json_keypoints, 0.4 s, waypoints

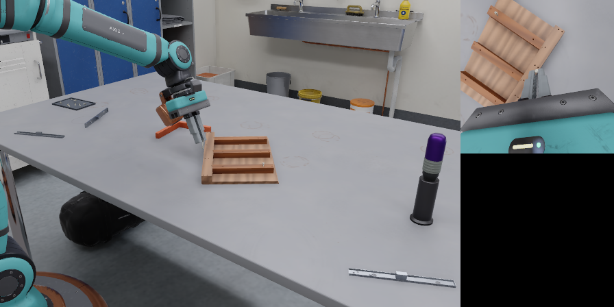R 609 8 82, 12 -40 -91, -97 -24 -2, 6. Base. Camera 89 -969 526, 49 77 -41, 84 -54 -1
{"arm": {"points": [594.6, 56.9, 190.4, 621.5, 11.6, 81.8, 596.2, 5.2, 81.4]}, "base": [0.0, 0.0, 0.000]}

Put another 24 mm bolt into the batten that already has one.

{"arm": {"points": [606.9, 8.7, 173.3, 631.8, -49.1, 70.6, 612.4, -54.3, 70.8]}}
